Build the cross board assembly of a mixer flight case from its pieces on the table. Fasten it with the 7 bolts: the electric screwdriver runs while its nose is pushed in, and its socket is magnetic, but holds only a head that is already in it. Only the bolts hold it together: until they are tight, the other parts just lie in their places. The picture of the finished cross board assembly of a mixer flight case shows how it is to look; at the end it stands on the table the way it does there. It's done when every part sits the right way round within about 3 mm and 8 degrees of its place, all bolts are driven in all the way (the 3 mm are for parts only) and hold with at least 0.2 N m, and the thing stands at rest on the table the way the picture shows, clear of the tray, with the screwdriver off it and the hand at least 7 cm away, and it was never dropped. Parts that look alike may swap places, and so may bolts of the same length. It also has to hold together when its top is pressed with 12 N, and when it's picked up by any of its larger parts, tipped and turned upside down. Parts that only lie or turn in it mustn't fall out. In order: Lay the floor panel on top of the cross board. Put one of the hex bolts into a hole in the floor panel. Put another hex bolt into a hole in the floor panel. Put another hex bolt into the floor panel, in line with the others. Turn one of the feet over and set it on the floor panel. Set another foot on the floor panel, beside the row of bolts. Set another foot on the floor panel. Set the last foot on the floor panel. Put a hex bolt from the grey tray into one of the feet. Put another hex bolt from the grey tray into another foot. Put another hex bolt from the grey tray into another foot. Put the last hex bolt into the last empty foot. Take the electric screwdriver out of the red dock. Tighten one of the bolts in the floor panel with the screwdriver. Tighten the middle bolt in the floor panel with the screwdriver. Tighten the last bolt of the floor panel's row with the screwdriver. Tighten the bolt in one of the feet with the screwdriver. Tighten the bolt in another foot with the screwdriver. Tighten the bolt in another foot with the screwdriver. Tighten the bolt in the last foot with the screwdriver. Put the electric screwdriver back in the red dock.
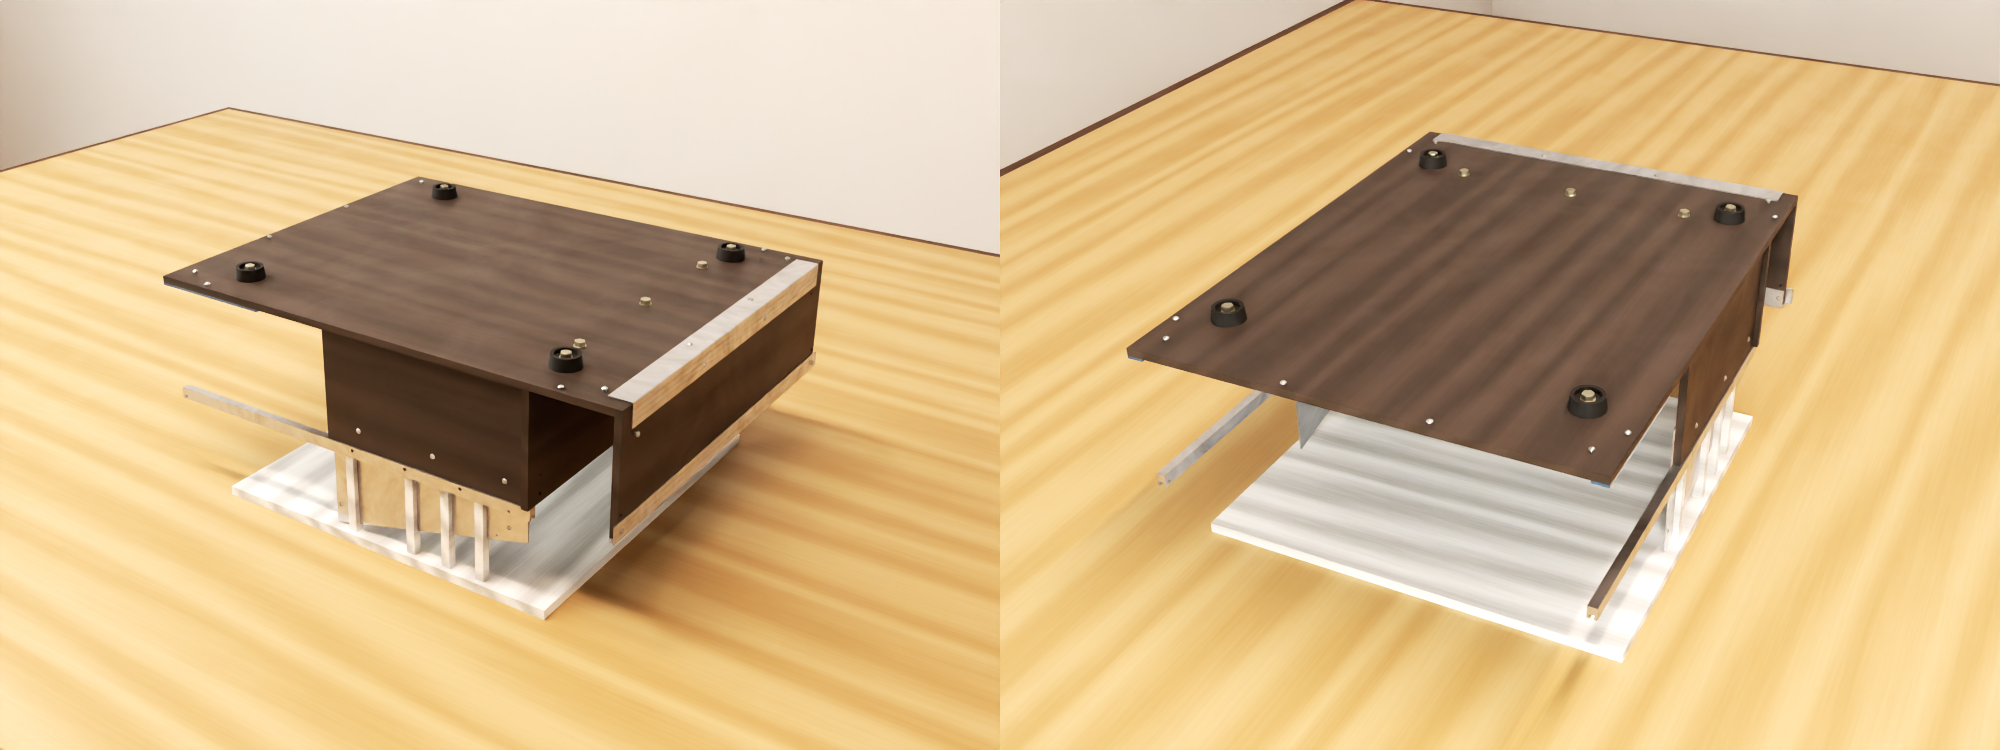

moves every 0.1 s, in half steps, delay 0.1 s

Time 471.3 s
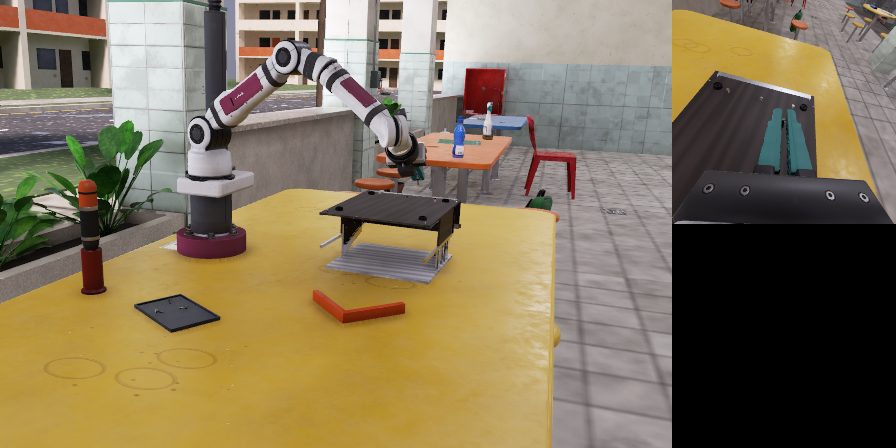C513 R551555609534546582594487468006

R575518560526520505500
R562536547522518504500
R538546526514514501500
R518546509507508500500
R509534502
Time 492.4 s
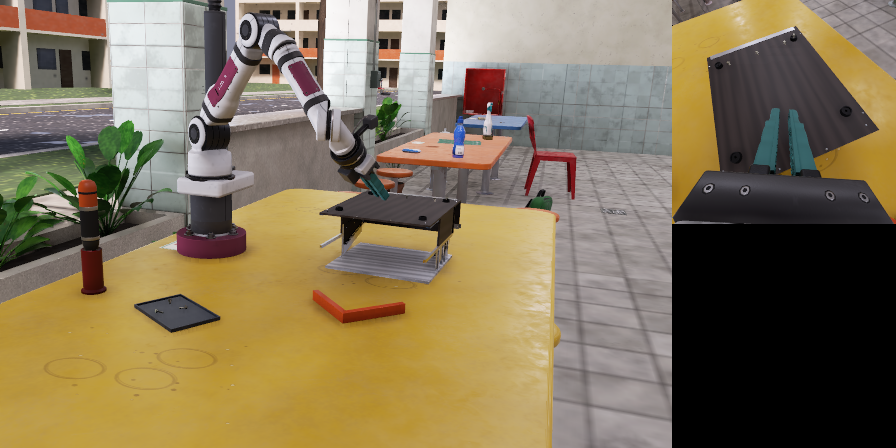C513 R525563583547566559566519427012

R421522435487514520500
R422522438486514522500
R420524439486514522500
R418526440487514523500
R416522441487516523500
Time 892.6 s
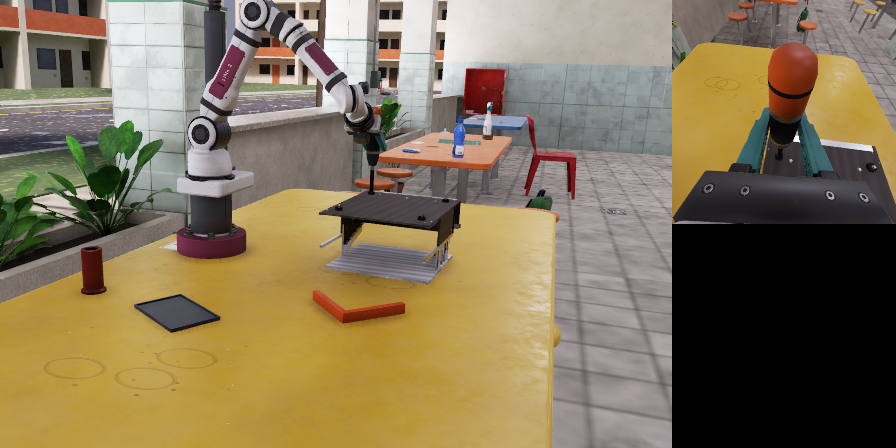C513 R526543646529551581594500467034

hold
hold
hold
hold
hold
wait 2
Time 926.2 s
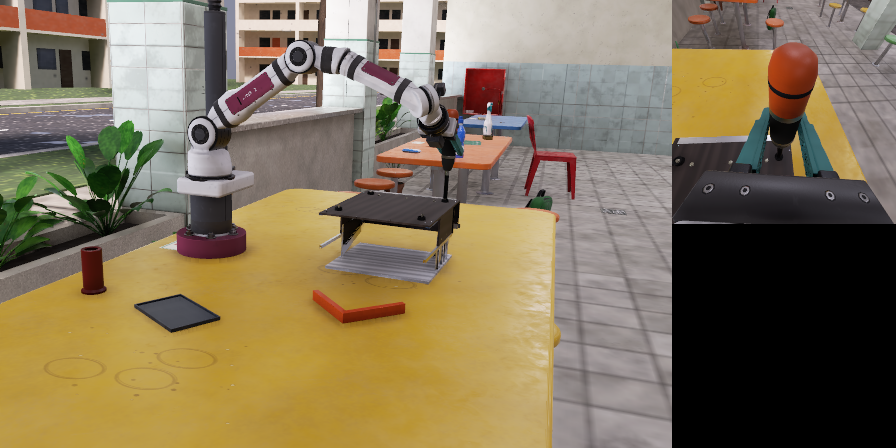C513 R571542627541550576588501452034

hold
R500506500
hold
hold
hold
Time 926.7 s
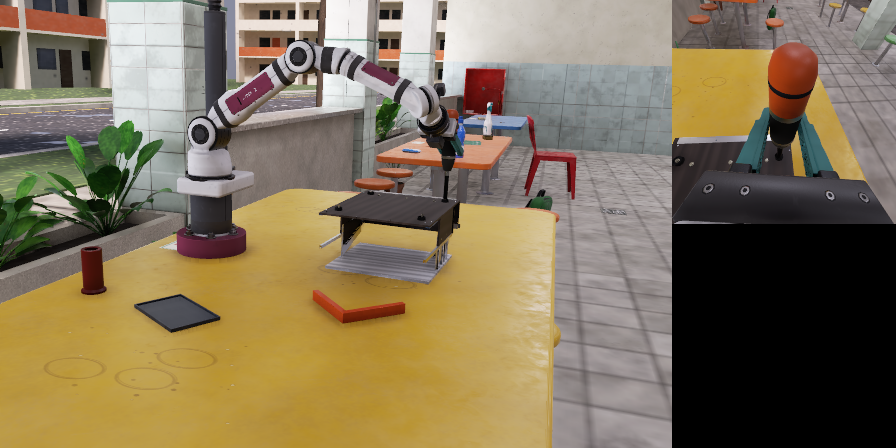C513 R571542627541550576588501452034

hold
R500506500
hold
hold
hold
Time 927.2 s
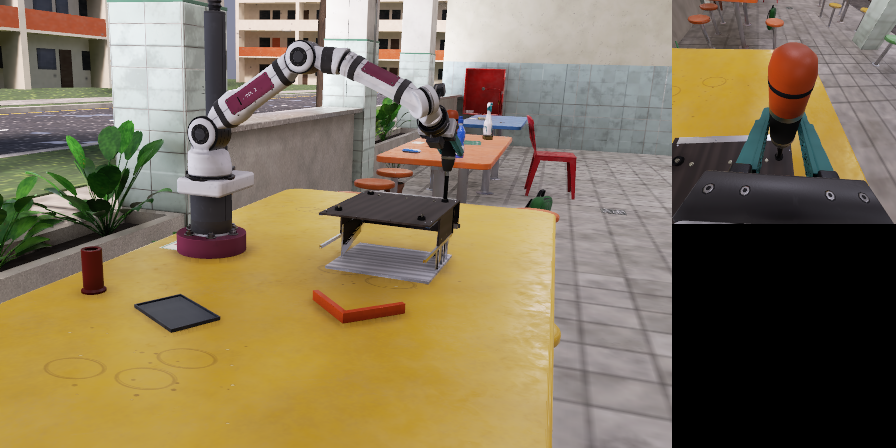C513 R571542627541550576588501452034

hold
R500506500
hold
hold
hold
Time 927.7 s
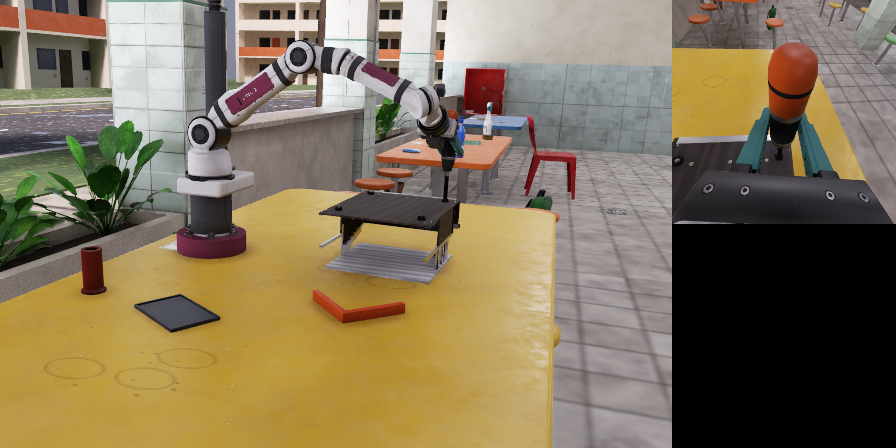C513 R571542627541550576588501452034

hold
R500506500
hold
hold
hold
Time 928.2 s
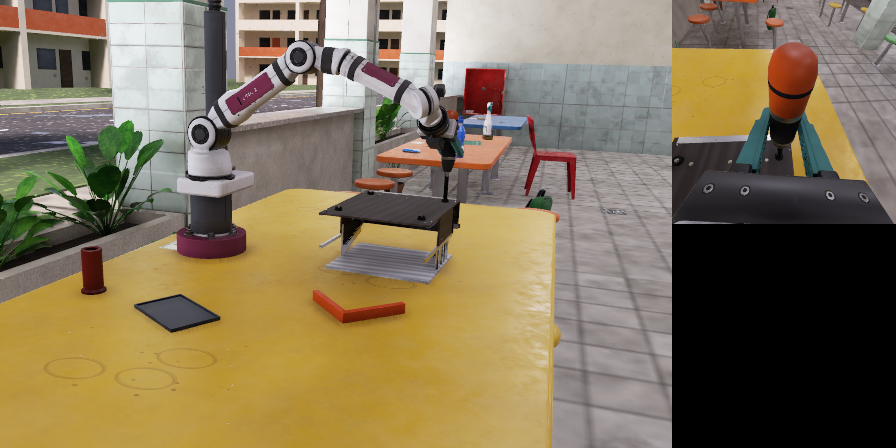C513 R571542627541550576588501452034

hold
hold
R500506500
hold
hold
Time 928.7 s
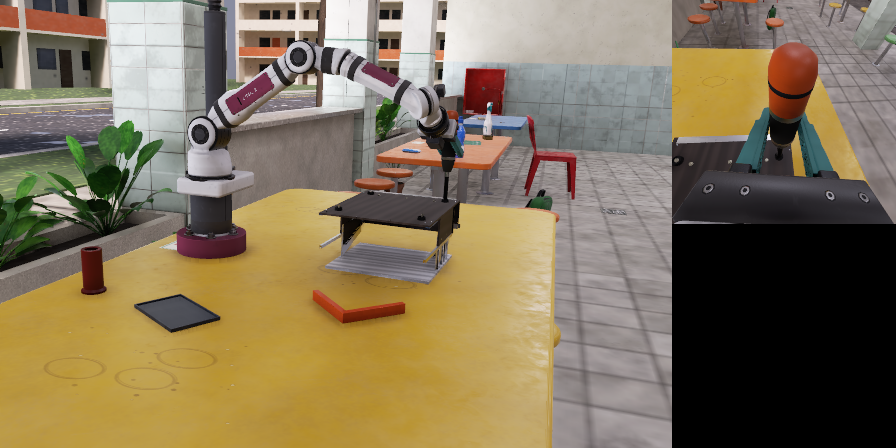C513 R571543627541550576588501452034

hold
hold
hold
hold
hold
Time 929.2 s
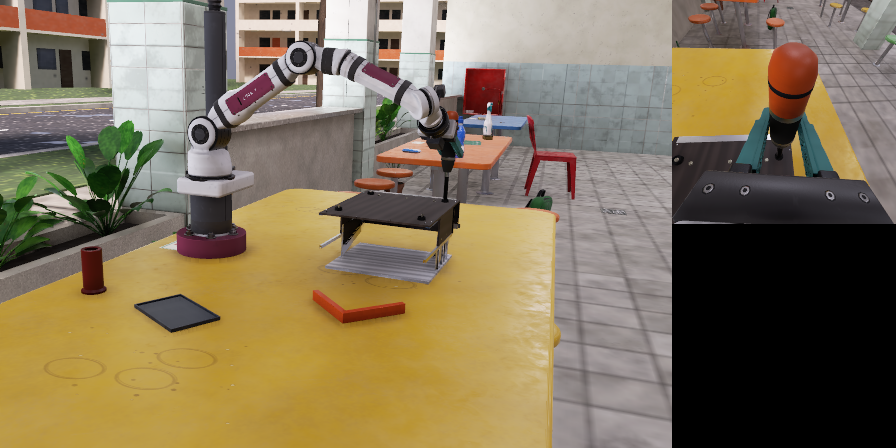C513 R571543627541550576588501452034

hold
hold
hold
hold
hold
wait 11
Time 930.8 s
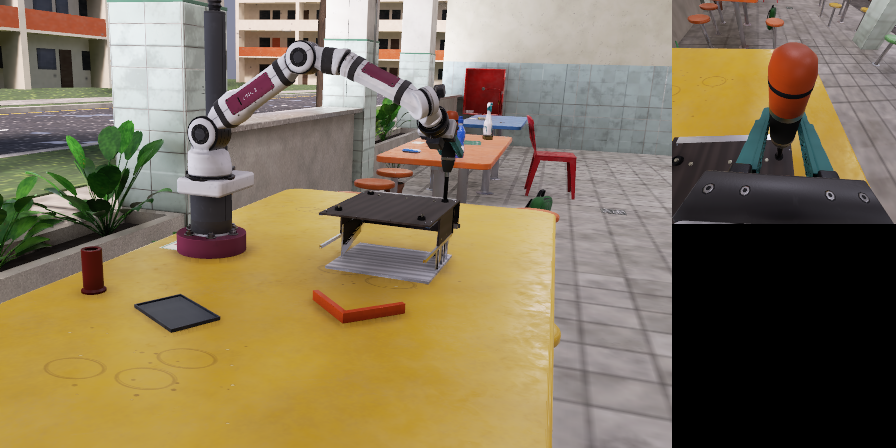C513 R571543627541550576588501452034

hold
hold
hold
hold
hold
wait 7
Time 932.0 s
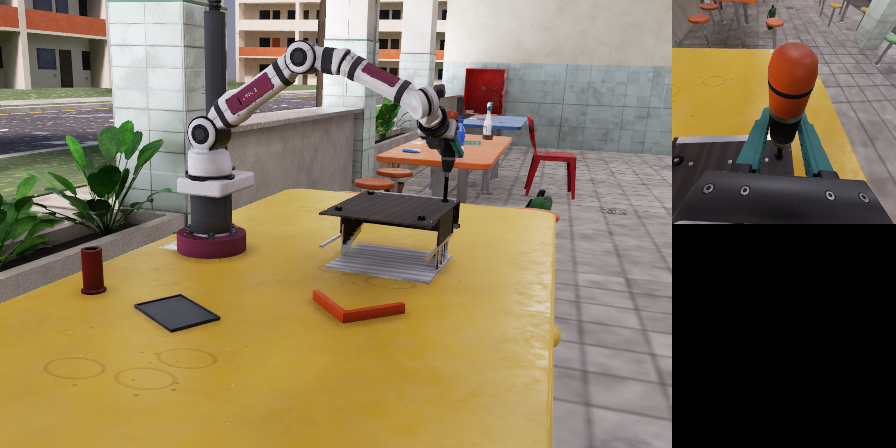C513 R571543627541550576588501452034

hold
hold
hold
hold
hold
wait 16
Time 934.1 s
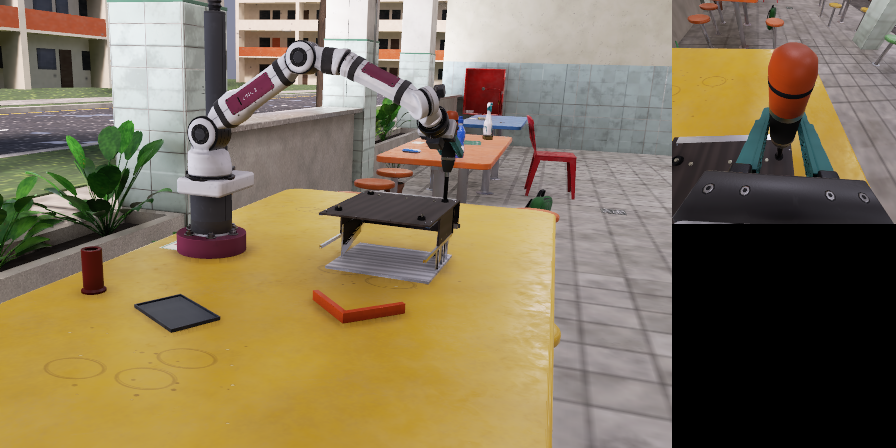C513 R571543627541550576588501452034

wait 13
R500504500
R500500500
R499498502497500498500
R495500504495500494500
R490502507493500490500
R486502509490500487500
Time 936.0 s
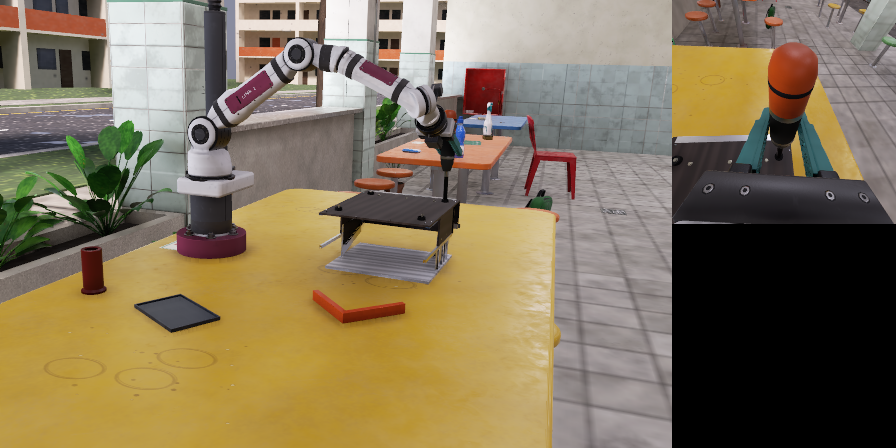C513 R570542628544550575587496452034

R482504511488500483500
R480504510486498482500
R482504511485498484500
R483504509486498485500
R486504509486498485500
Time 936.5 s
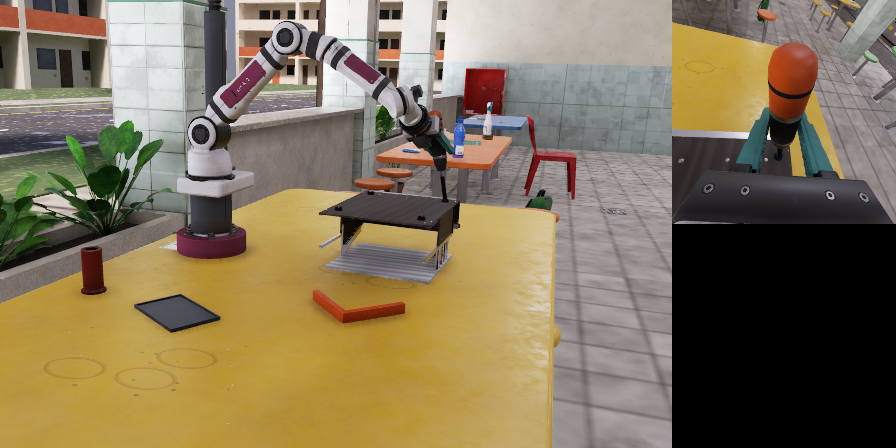C513 R566543630552550569585478452034

R487504508488498486500
R490502507488498489500
R492500504493500492500
R497494500497500498500
R502486497500500503500
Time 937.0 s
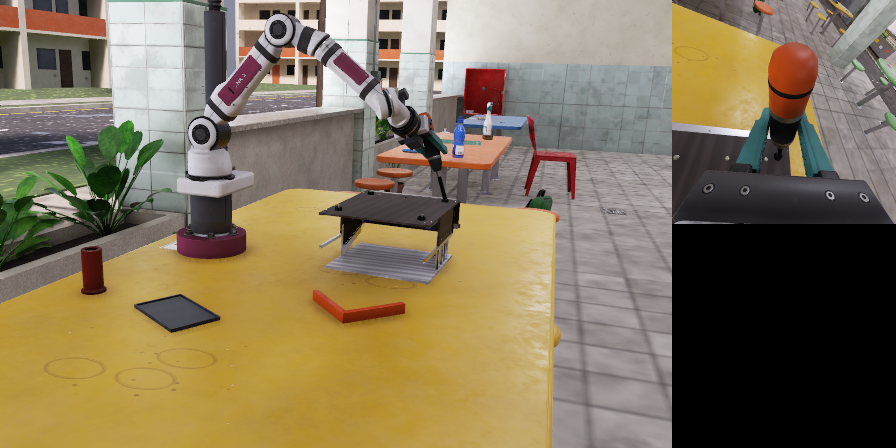C513 R563544632557549566582465455034

R506476495504500508500
R512468491507500510500
R512468487509500512500
R507472480507502510500
R501474468507502508500
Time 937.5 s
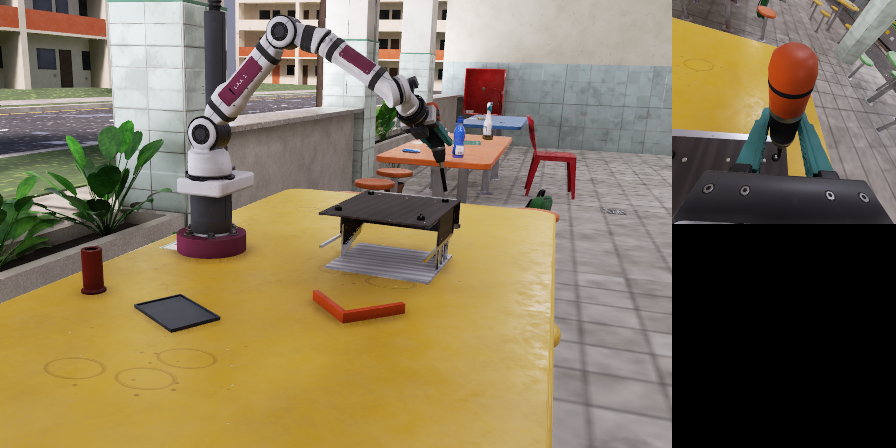C513 R565537630552551569585475453034

R498472450507504510500
R492472434509506512500
R485474421509506512500
R478478413507508510500
R475480411506508509500
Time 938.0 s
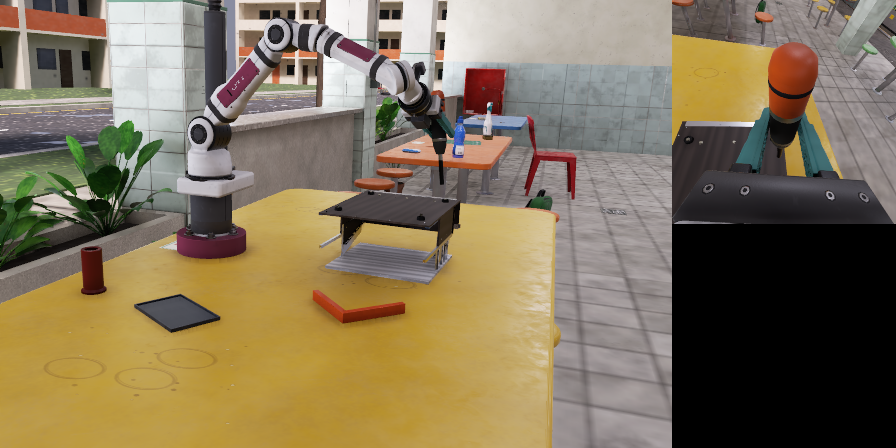C513 R563530614550551570585488448034

R475484411507508508500
R475488408505508506500
R473494407505510506500
R473504409505510506500
R476516416505510504500
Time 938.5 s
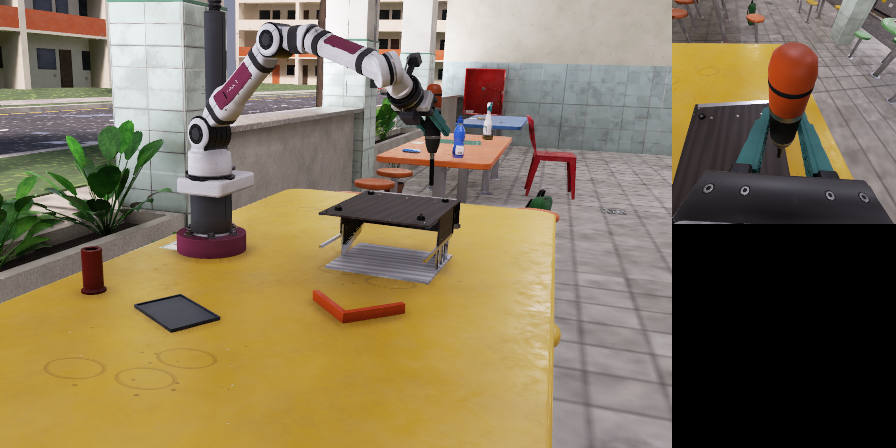C513 R556527589552551568581496441034

R479530431503508502500
R485536451500506503500
R493534477
R498524493500500500500
R501514498
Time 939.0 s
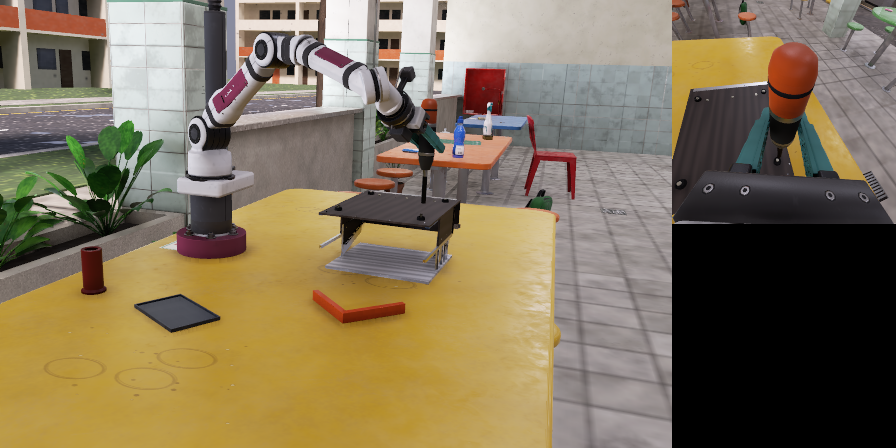C513 R552535576555551567578499437034

R501506498
R500502500
hold
R500500500
hold
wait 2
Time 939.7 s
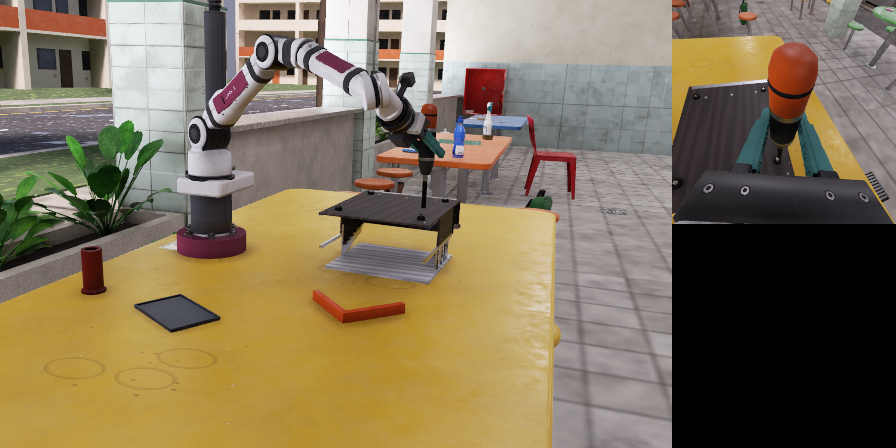C513 R552537576555550567578499437034

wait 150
R498502499
R496504499
R494506498
R494506498500498500500
R496506499
R499506502
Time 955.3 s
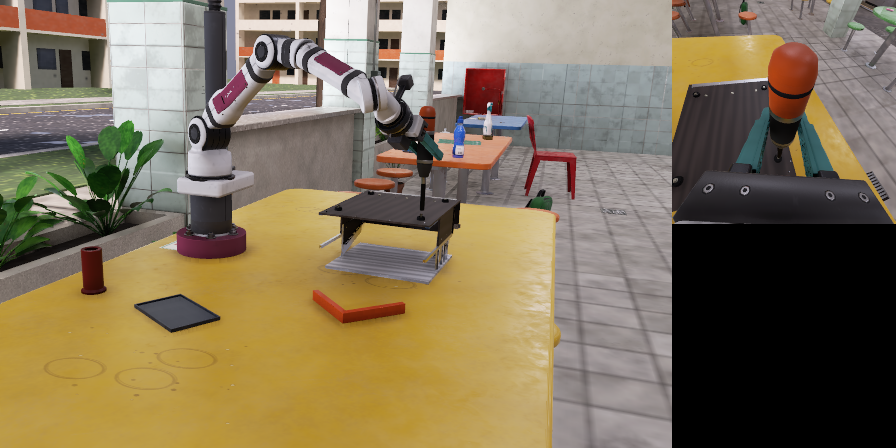C513 R551539575554550567578499438034

R500506500
hold
R500500500
hold
hold
hold
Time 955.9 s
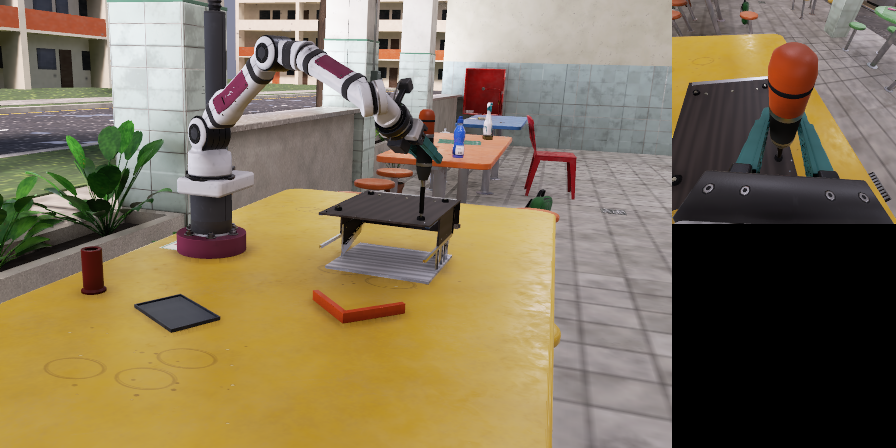C513 R551540576554550567578499438034

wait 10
R498500499
R498504499
hold
hold
hold
hold
R501502498
